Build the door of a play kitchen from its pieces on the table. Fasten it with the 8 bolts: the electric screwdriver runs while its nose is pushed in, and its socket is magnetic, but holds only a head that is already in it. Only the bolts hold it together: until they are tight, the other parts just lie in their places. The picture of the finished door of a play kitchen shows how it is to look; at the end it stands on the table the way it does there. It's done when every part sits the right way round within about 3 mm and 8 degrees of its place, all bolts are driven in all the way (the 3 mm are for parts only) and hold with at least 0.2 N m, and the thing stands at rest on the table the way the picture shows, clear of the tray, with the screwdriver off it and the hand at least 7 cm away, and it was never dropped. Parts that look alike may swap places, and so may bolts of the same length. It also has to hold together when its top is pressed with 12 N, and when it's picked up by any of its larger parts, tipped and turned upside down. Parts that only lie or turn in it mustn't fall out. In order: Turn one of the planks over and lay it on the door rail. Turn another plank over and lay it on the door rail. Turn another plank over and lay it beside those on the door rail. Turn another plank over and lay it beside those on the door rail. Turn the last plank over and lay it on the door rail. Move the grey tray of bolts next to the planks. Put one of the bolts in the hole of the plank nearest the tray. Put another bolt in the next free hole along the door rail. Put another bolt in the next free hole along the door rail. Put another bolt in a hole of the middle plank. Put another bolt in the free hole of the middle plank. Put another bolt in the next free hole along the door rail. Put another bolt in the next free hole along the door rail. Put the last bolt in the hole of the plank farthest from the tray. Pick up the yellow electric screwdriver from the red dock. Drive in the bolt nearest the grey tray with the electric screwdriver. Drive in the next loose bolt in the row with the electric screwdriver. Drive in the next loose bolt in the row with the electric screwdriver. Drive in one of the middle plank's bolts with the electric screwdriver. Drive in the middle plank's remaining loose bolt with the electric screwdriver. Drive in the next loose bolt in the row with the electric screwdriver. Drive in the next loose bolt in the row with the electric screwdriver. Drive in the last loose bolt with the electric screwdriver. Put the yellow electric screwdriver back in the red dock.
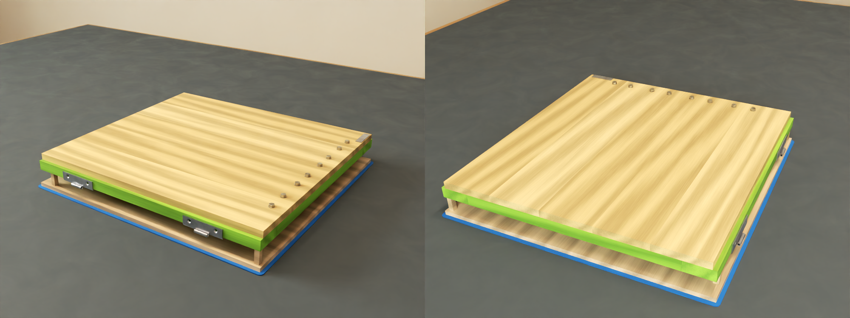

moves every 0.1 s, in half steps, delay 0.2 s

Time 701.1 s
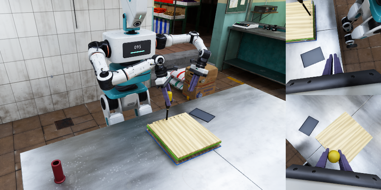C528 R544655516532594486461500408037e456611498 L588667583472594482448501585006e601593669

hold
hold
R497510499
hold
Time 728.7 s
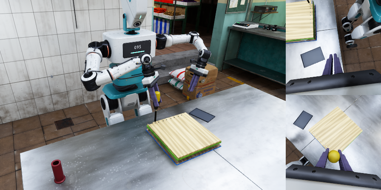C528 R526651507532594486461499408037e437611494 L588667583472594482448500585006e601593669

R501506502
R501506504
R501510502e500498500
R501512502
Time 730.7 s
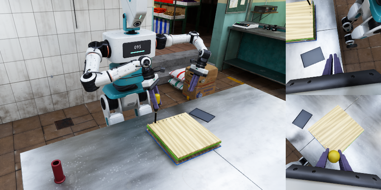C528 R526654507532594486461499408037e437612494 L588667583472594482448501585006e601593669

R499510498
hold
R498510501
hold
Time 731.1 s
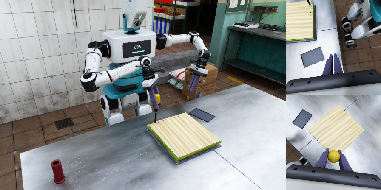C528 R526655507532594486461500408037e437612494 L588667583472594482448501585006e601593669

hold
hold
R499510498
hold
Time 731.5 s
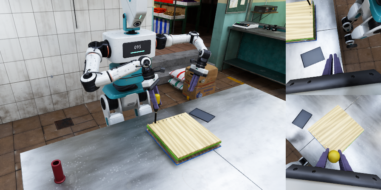C528 R526655507532594485461499408037e437612494 L588667583472594482448500585006e601593669

hold
hold
hold
R500510500
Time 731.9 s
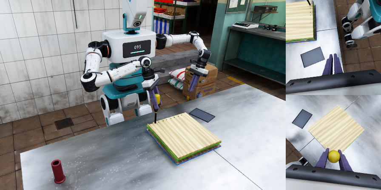C528 R526655507532594486461499408037e437612494 L588667583472594482448501585006e601593669

hold
hold
R497510499
hold
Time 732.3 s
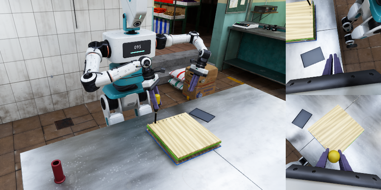C528 R526655507532594486461499408037e437612494 L588667583472594482448501585006e601593669

hold
hold
R498510501
hold
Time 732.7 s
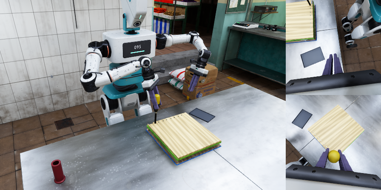C528 R526655507532594486461499408037e436612494 L588667583472594482448501585006e601593669

hold
hold
hold
hold
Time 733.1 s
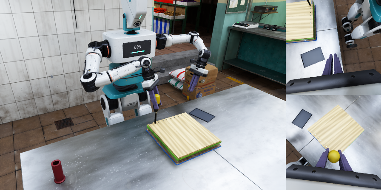C528 R526655507532593485461499408037e436612494 L588667583472594482448500585006e601593669

hold
hold
hold
hold
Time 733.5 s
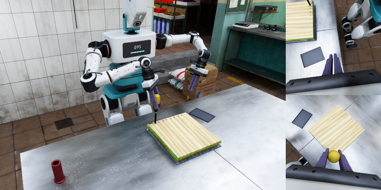C528 R526655507532593486461499408037e436612494 L588667583472594482448500585006e601593669

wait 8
R500506500
R500502500
R498494501
R498486501
R500474500
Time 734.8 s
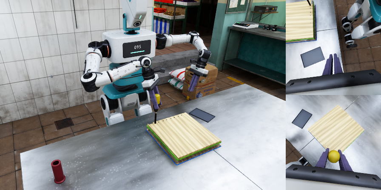C528 R526655507532594485461499408037e437612494 L588667583472594482448500585006e601593669

R500460500
R500462500
R500470500
R500480500
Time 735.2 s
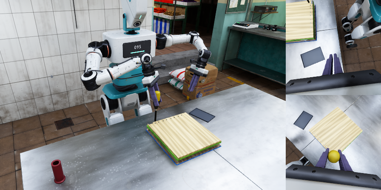C528 R526648507532594486461499408037e438609493 L588667583472594482448500585006e601593669

R500490500
hold
hold
hold
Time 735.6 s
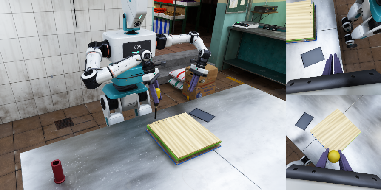C528 R526646507532594486461499408037e439608493 L588667583472594482448500585006e601593669

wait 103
R500478500
R500452500
R494454496498502501500
R485478489500506500500
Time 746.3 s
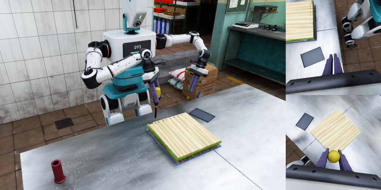C528 R526643507532594486461499408037e439607493 L588667583472594482448500585006e601593669

R467492472500510500500
R447494454500516500500
R435492444500520500500
R431492439501522502500
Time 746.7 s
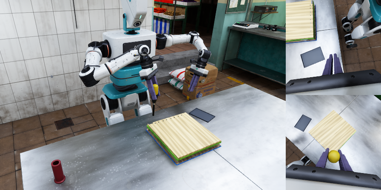C528 R519638501530594483454499411037e433604492 L588667583472594482448500585006e601593669

R430492437501524502500e430490502
R428494438500524500500
R429494440500522500500
R427492441500522500500
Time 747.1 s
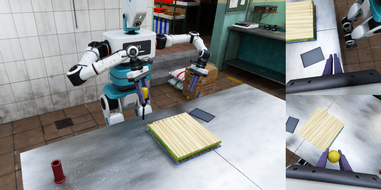C528 R506637489527594479441499419037e422603492 L588667583472594482448500585006e601593669

R428494438498524501500
R430494437498524501500
R428496438501522502500
R426496439501522502500
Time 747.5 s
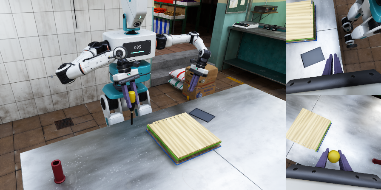C528 R488636474523594474426499432037e404602496 L588667583472594482448500585006e601593669

R428494442500524500500
R429492444498524501500e456486519
R429490440498522501500
R430490437500522500500
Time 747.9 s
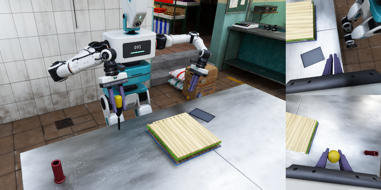C528 R472635461518594471416499446037e394600500 L588667583472594482448500585006e601593669

R428492438500524500500
R427492441498524501500
R428492442498522501500
R430492444500522500500
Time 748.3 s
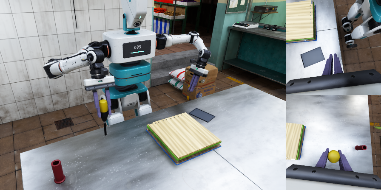C528 R458634449513594468409499460037e389599503 L588667583472594482448500585006e601593669

R430492442500524500500
R430490442498524501500
R432490441498522501500
R431492439498522501500
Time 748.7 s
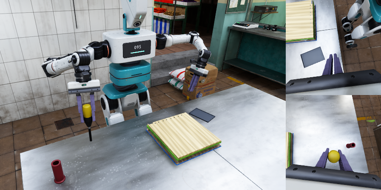C528 R442633436508594467403500476037e386598504 L588667583472594482448500585006e601593669

R431492439500522500500e509488494
R430490437498524501500
R429490440498524501500
R432492443498522501500
